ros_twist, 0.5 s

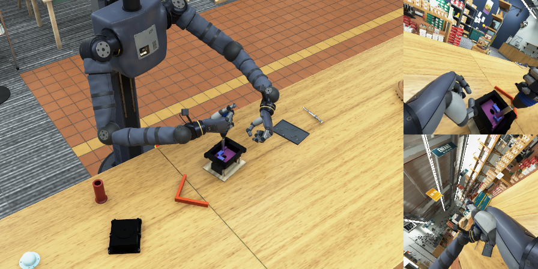R 576 -6 259, -13 99 10, 99 11 13, 0, tips 69 93 80, 21 37 75, 5 30 66, -11 29 65, -28 40 74. L 662 19 124, -27 -83 -49, -95 31 1, 3, tips 18 -34 106, 18 -61 108, 6 -43 74, -10 -40 66, -21 -39 60. Base. Camera 1418 -1171 1415, -48 56 -67, 76 65 -1

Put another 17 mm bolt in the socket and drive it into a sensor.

right_twist: {linear: {x: 0.001, y: -0.003, z: 0.008}, angular: {x: 0.00, y: 0.00, z: 0.00}}
right_gripper: {position: 0.000}
right_thumb: {thumb_x: 0.000, thumb_y: 0.000, thumb_z: 0.000}
right_index: {index_x: 0.000, index_y: 0.000, index_z: 0.000}
right_middle: {middle_x: 0.000, middle_y: 0.000, middle_z: 0.000}
right_ring: {ring_x: 0.000, ring_y: 0.000, ring_z: 0.000}
right_little: {little_x: 0.000, little_y: 0.000, little_z: 0.000}
left_twist: {linear: {x: 0.000, y: 0.000, z: 0.000}, angular: {x: 0.00, y: 0.00, z: 0.00}}
left_gripper: {position: 0.003}
left_thumb: {thumb_x: 0.000, thumb_y: 0.000, thumb_z: 0.000}
left_index: {index_x: 0.000, index_y: 0.000, index_z: 0.000}
left_middle: {middle_x: 0.000, middle_y: 0.000, middle_z: 0.000}
left_ring: {ring_x: 0.000, ring_y: 0.000, ring_z: 0.000}
left_little: {little_x: 0.000, little_y: 0.000, little_z: 0.000}
cmd_vel: {linear: {x: 0.000, y: 0.000}, angular: {z: 0.000}}
